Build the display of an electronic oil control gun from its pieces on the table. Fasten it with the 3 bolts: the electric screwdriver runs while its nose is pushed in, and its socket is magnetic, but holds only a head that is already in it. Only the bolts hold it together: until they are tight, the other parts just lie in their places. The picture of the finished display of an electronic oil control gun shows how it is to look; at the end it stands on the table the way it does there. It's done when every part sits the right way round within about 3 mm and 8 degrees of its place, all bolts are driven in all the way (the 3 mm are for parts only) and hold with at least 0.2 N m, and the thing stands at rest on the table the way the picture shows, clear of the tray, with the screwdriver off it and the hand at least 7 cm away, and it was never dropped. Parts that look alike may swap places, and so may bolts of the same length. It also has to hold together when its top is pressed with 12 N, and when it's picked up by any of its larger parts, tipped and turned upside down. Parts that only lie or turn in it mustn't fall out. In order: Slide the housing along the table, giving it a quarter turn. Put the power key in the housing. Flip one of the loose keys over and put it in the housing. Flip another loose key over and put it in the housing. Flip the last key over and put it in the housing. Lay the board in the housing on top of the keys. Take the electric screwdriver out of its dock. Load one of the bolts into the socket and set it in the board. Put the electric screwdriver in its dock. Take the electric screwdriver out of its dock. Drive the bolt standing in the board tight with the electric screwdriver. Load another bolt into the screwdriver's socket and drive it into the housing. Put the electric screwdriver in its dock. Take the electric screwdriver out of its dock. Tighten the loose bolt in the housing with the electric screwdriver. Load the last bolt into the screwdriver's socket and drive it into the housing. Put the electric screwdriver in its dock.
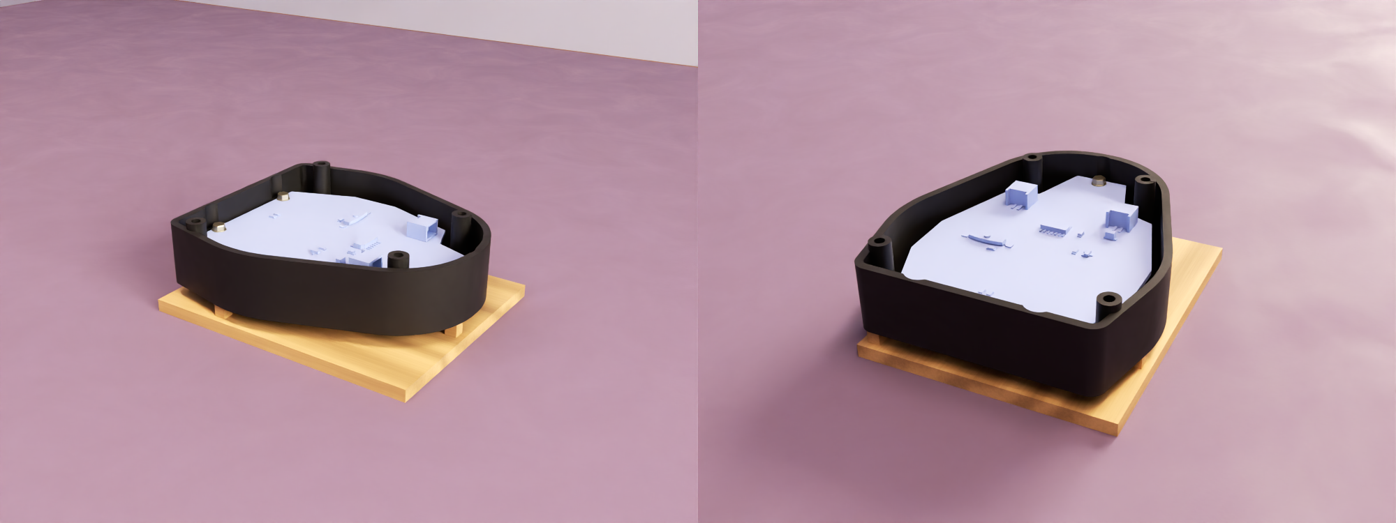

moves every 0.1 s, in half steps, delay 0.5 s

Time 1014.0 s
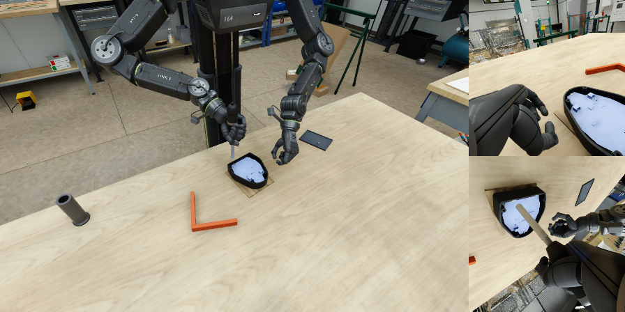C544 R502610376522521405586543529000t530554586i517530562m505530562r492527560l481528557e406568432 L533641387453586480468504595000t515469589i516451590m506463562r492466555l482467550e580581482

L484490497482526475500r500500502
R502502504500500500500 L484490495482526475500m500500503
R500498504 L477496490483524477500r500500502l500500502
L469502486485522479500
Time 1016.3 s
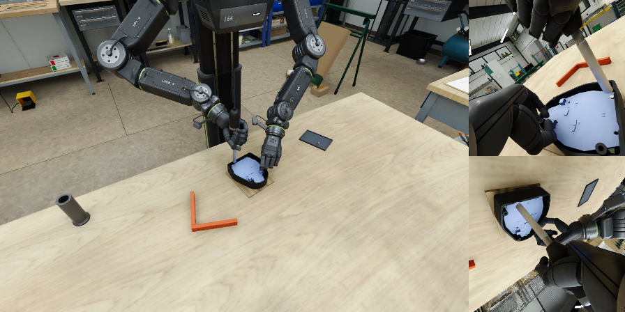C544 R503614376522520404586543528000t531554586i517530562m505530562r492527560l481528557e407570433 L521642380479593469516535592000t514468590i515451592m505463562r492466555l482467550e569580475

hold
Lt500504502
Lt500505502
hold
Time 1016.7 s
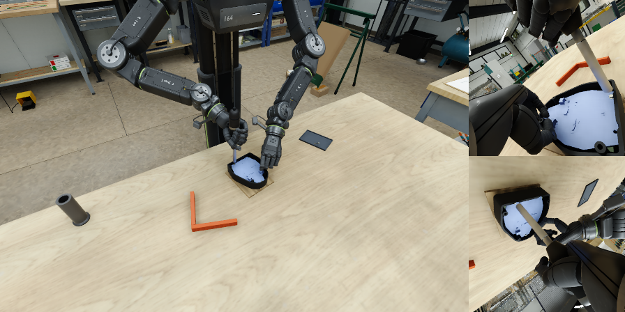C544 R503614376522520404586543528000t531554586i517530562m505530562r492527560l481528557e407570433 L522642380479593469517534592000t515468590i515451592m505463562r492466555l482467550e569580475

hold
Lt500505502
hold
hold
hold
Lt500506502
Rr500507478
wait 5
Lt500506502
hold
hold
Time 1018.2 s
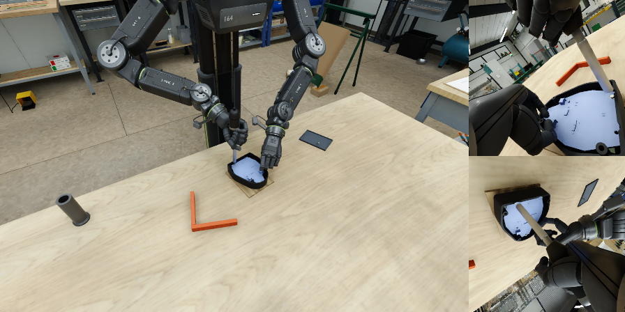C544 R503614376522520404586543528000t531554586i517530562m505530562r492527560l481528557e407570433 L522642380479593469517534592000t515469590i515451592m505463562r492466555l482467550e569580475

Lt499507503
hold
hold
hold
Rl499505481
hold
hold
Lt500507503
Rl500505481
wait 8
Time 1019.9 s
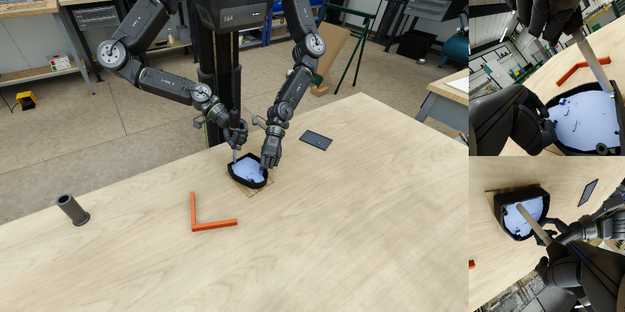C544 R503614376522520404586543528000t531554586i517530562m505530562r492527560l481528557e407570433 L521642380479593469517534592000t515469590i515451592m505463562r492466555l482467550e569580475

hold
Lt499508503
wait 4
L502510504
hold
hold
Lt500507503
hold
hold
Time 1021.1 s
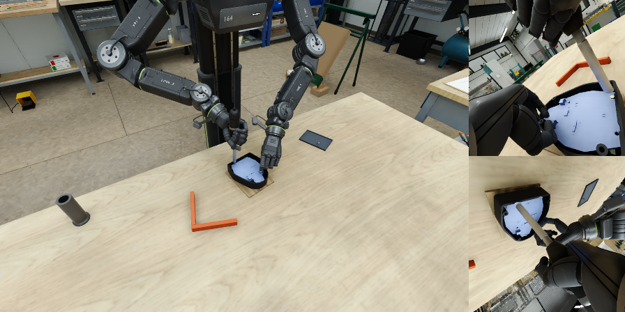C544 R503614376522520404586543528000t531554586i517530562m505530562r492527560l481528557e407570433 L521642380479593469517534592000t514470590i515451592m505463562r492466555l482467550e569580475

Rr499506478
hold
hold
Lt501507503
hold
hold
Lt501507502
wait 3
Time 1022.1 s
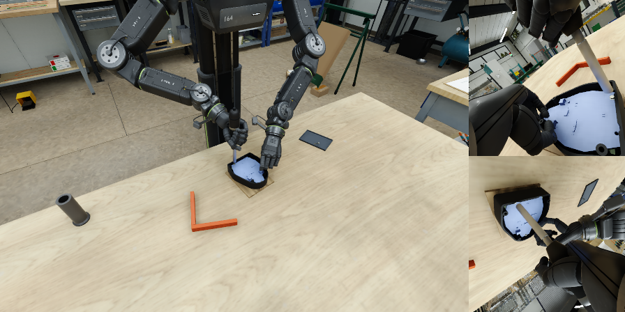C544 R503614376522520404586543528000t531554586i517530562m505530562r492527560l481528557e407570433 L521642380479593469517534592000t515470591i515451592m505463562r492466555l482467550e569580475

hold
Lt500507502
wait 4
Rr500507478
hold
hold
R502500502
hold
R502502500500500502500
R500504500
R500506502
R500506502
R500506502l499505481 Lt500508503
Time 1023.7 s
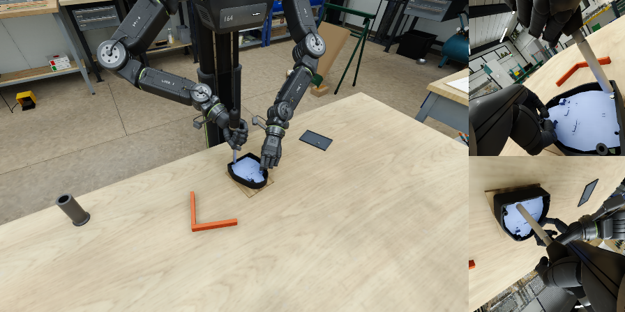C544 R503614376522520404586543528000t531554586i517530562m505530562r492527560l481528557e407571433 L521642380479593469517534592000t515469590i515451592m505463562r492466555l482467550e569580475

R500504502
R500504502
R500504502
Rl500505481
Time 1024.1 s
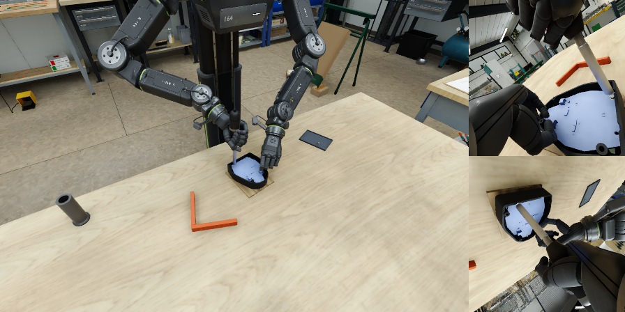C544 R503615375522519404585544528000t531554586i517530562m505530562r492527560l481528557e408571433 L521642380479593469517534592000t515469590i515451592m505463562r492466555l482467550e569580475

R502502502
R502502502
R500502502
R500504502
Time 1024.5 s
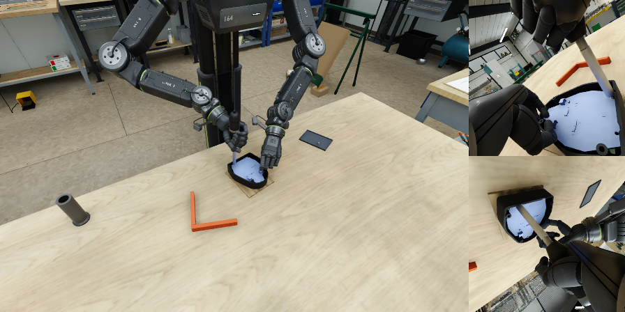C544 R502616375522519404585544528000t531554586i517530562m505530562r492527560l481528557e408572434 L521642380479593469517534592000t514469590i515451592m505463562r492466555l482467550e569580475

R500498502
hold
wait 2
Lt501508503
hold
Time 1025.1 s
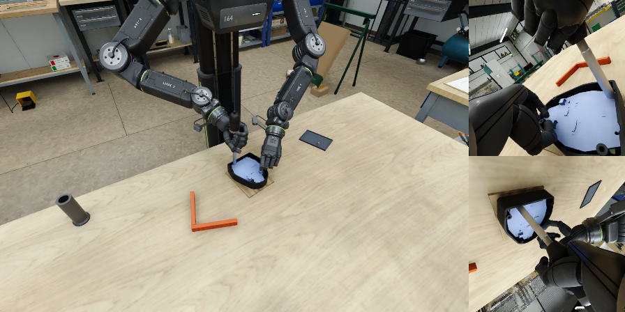C544 R503617375522520404585544528000t531554586i517530562m505530562r492527560l481528557e408572434 L521642380479593469517534592000t514469590i515451592m505463562r492466555l482467550e569580475

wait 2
R502498502500498500500
R504500502500492500500
R506500502502486500500
R506502502502484500500 L502510504
R506500504502486500500
R504500504500488500500
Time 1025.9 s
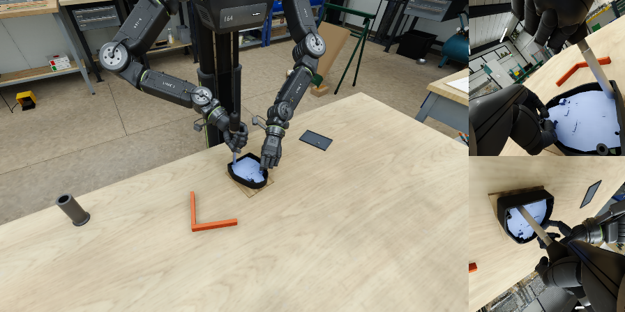C544 R503617375522520404585544528000t531554586i517530562m505530562r492527560l481528557e408572434 L521642380479593469517534592000t515470590i515451592m505463562r492466555l482467550e569580475

R502500504l499506480
R498500504500498500500
R496498502500506500500l500506482
R496498500500510500500l500505481
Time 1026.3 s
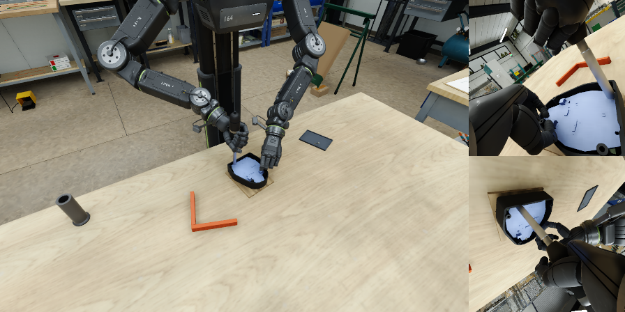C544 R504617376529520406583543535000t531554586i517530562m505530562r492527560l481528557e408570432 L521642380479593469517534592000t515470590i515451592m505463562r492466555l482467550e569580475

R496498498500514500500l499506480 Lt500508504
R496498498500516502500r499506478l500505481
R496498498500518502500l499506480
R498500500500518502500l500505481 Lt500507503
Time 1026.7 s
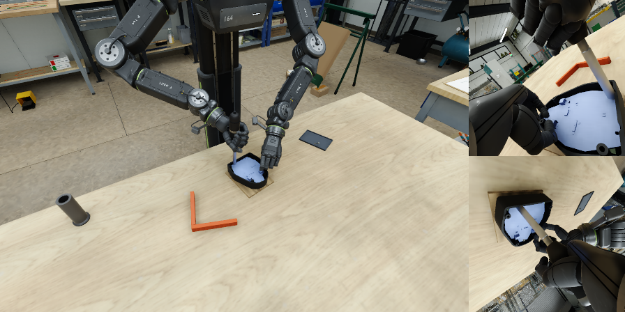C544 R504617376532520408582543538000t531554586i517530562m505530562r492527560l481528557e407569432 L521642380479593469517534592000t515470590i515451592m505463562r492466555l482467550e569580475

R498500500500516500500l500506481 Lt500507502
R498500502498516500500l500505481
R498498502498516500500l499506480
R498498504498512500500l501505481
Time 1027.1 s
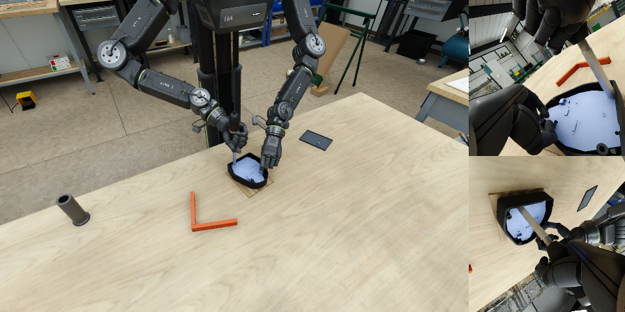C544 R503617375524520405585543531000t531554586i517530562m505530562r492527560l481528557e408572434 L521642380479593469517534592000t515470591i515451592m505463562r492466555l482467550e569580475

Rl500507481 Lt500507502
R500500502r500507479
R500500502500496500500r500507478l500505481
R502500500502490500500l500506480 Lt500507502
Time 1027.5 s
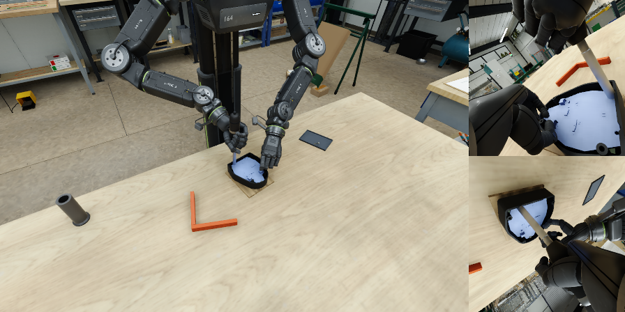C544 R502617375514520403587544522000t531554586i517530562m505530562r492527560l481528557e409575435 L521642380479593469517534592000t515470591i515451592m505463562r492466555l482467550e569580475

R504498500502486500500l501505481
R506500502502484500500r499507479l500506480
R506500502500486500500l500506481
R504500502500490500500l500506480
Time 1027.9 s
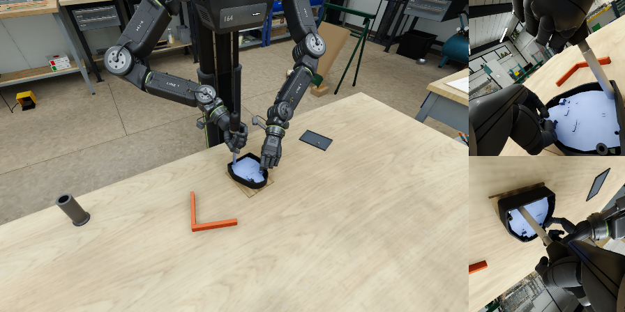C544 R501617375510519402588544518000t531554586i517530562m505530562r492527560l481528557e410576436 L521642380479593469517534592000t515470591i515451592m505463562r492466555l482467550e569580475

hold
Rl501505481
hold
Rr500507479
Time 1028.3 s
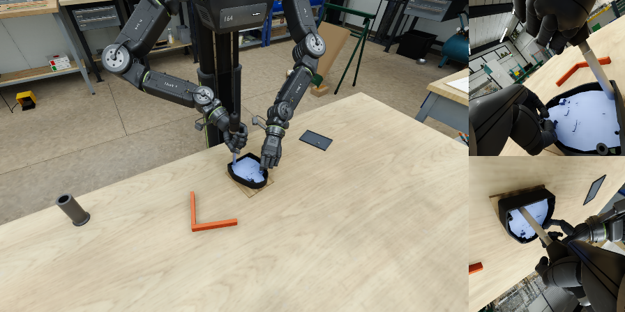C544 R502617375518520404586544526000t531554586i517530562m505530562r492527560l481528557e409573435 L521642380479593469517534592000t515469590i515451592m505463562r492466555l482467550e569580475

Re501508508
hold
Lt499507502
hold
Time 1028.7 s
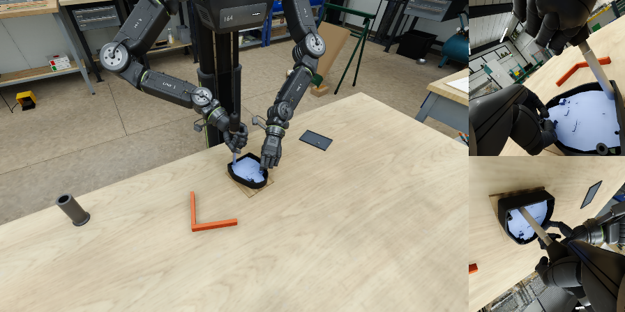C544 R502617376522520404585544528000t531554586i517530562m505530562r492527560l481528557e408572434 L521642380479593469517534592000t515469590i515451592m505463562r492466555l482467550e569580475

hold
hold
Lt500508503
hold
Lt500508504
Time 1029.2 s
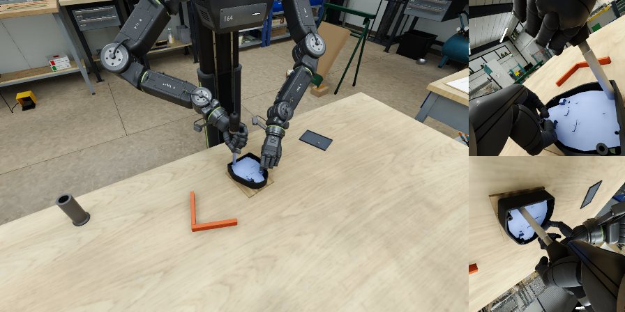C544 R502617376522520404585544528000t531554586i517530562m505530562r492527560l481528557e408573435 L521642380479593469517534592000t514469590i515451592m505463562r492466555l482467550e569580475

hold
Rl500505481
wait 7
Rl501505481 Lt500507502
hold
hold
hold
hold
Lt499507502
hold
hold
hold
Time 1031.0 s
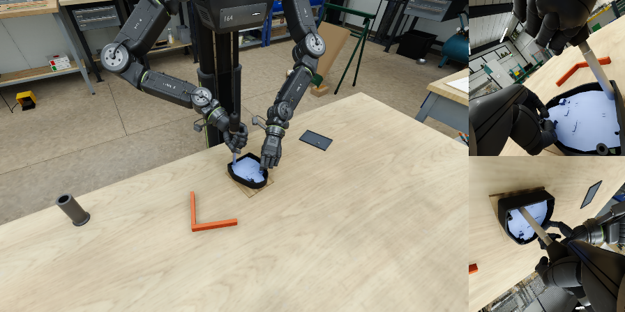C544 R502617376521520404585544528000t531554586i517530562m505530562r492527560l481528557e408573435 L521642380479593469517534592000t514469590i515451592m505463562r492466555l482467550e569580475

hold
hold
Lt500507503
hold
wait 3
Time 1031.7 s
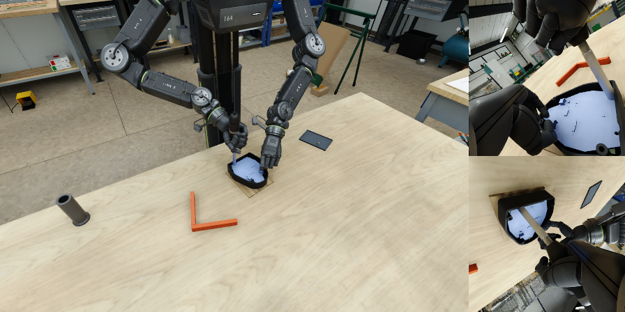C544 R502617376522520404585544528000t531554586i517530562m505530562r492527560l481528557e408573435 L521642380479593469517534592000t514469590i515451592m505463562r492466555l482467550e569580475

hold
hold
hold
hold
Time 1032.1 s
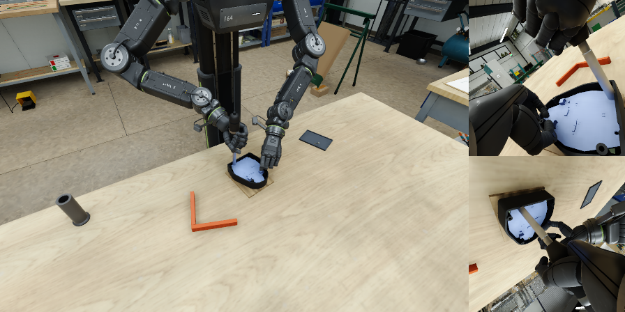C544 R502617376522520404585544528000t531554586i517530562m505530562r492527560l481528557e408573435 L521642380479593469517534592000t515469590i515451592m505463562r492466555l482467550e569580475

hold
hold
Rt497509495
hold
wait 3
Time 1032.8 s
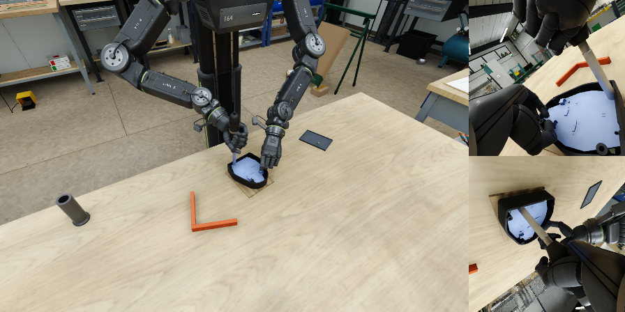C544 R502617376522520404585544528000t531554586i517530562m505530562r492527560l481528557e408573435 L521642380479593469517534592000t515469590i515451592m505463562r492466555l482467550e569580475

hold
hold
hold
hold
hold
hold
Rt498509494
hold
hold
hold
Rl500505481
hold
hold
hold
hold
hold
Rr499507479
hold
Rl501505481
hold
hold
hold
Lt499508503
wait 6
Rr500507479
hold
Lt500507502
hold
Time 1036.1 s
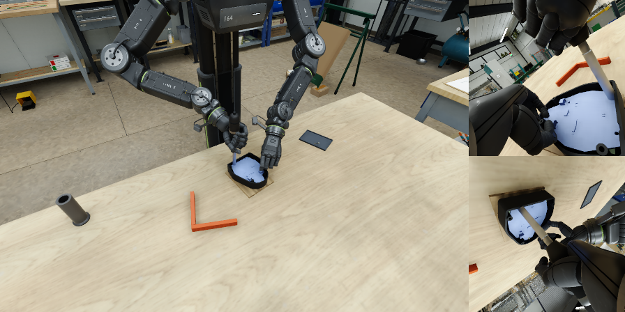C544 R502617376522520404585544528000t531554586i517530562m505530562r492527560l481528557e408573435 L521642380479593469517534592000t514470590i515451592m505463562r492466555l482467550e569580475

hold
Lt500507503
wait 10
Lt500507502
hold
hold
hold
Rt498509494
hold
R502502500
hold
Rm501505479
R500502502
hold
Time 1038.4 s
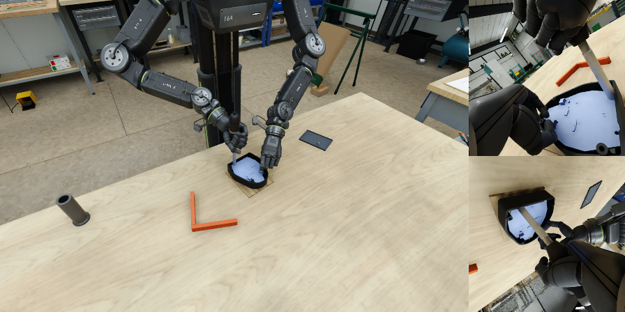C544 R502617376522520404585544528000t531554586i517530562m505530562r492527560l481528557e408573435 L521642380479593469517534592000t515469590i515451592m505463562r492466555l482467550e569580475

Lt499507503
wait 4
R502502502m500505479l500505481
hold
R502504500
Lt500507502
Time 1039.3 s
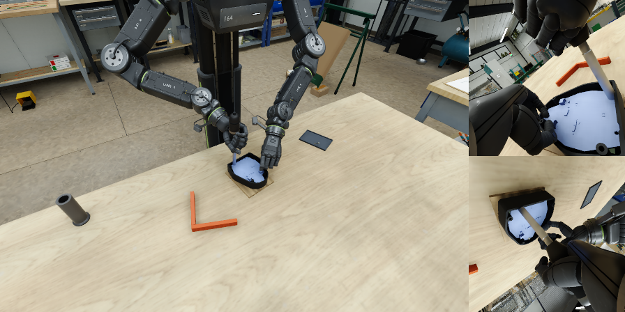C544 R502618376522520404585544528000t531554586i517530562m505530562r492527560l481528557e408573435 L521642380479593469517534592000t514470591i515451592m505463562r492466555l482467550e569580475

hold
hold
Rl500506481
Rl500506480
hold
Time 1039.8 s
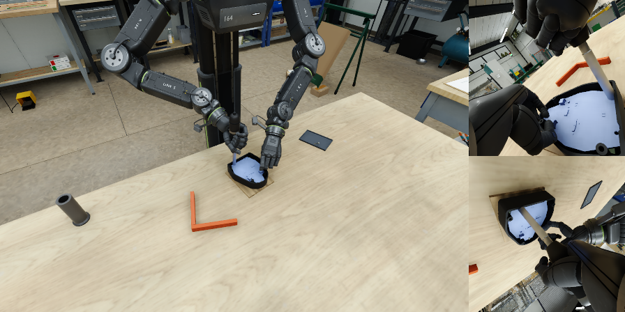C544 R502618376521520404585544528000t531554586i517530562m504530562r492527560l481528557e409573435 L521642380479593469517534592000t514470591i515451592m505463562r492466555l482467550e569580475

Rl500507481
Rl500506480
hold
R502500502l500507481
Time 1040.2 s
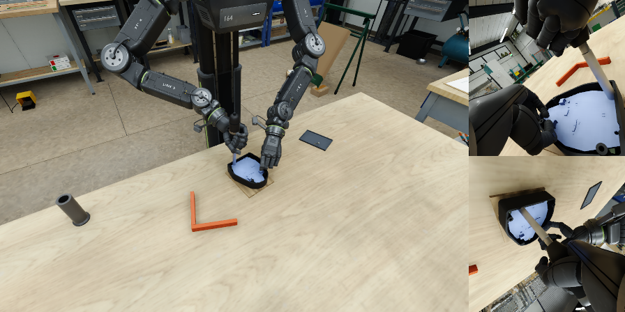C544 R503618375522520405585544529000t531554586i517530562m504530562r492527560l480528557e409573435 L521642380479593469517534592000t515469590i515451592m505463562r492466555l482467550e569580475

R502498502l500506480
hold
R502498502l500507481
Rl500506480
hold
Rl500507481
Rl500506480
